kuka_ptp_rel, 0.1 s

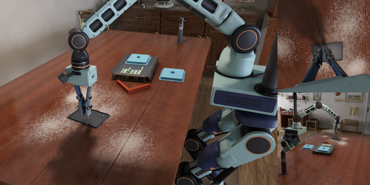R joints -19 52 16 77 -14 52 -52, 556 298 57, 1 4 -100, 100 0 1, 11. Torso joints 305. Base. Camera 111 928 554, 29 -82 -49, -94 -33 0

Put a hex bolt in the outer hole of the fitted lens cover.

PTP_REL {A1 0.21, A2 0.05, A3 0.00, A4 0.09, A5 -0.02, A6 -0.13, A7 -0.18}
